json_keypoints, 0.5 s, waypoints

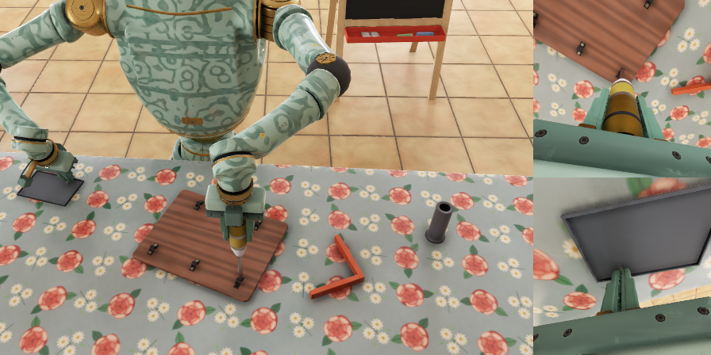R 328 -321 18, -32 5 -94, -17 -99 0, 2. L 615 188 174, 1 -1 -100, 0 100 -1, 37. Base. Camera 1279 308 1012, -70 -6 -71, -8 100 -1
{"right": {"points": [366.9, -327.1, 131.0, 329.9, -310.1, 17.6, 326.3, -331.4, 17.6]}, "left": {"points": [614.1, 188.7, 293.7, 615.4, 216.3, 173.6, 615.2, 159.4, 173.9]}, "base": [0.0, 0.0, 0.000]}

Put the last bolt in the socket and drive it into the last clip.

{"right": {"points": [368.0, -324.6, 151.2, 331.5, -307.4, 37.7, 327.4, -327.5, 37.9]}, "left": {"points": [614.6, 189.6, 290.6, 615.9, 212.2, 170.4, 615.7, 165.3, 170.7]}, "base": [0.0, -0.1, 0.000]}
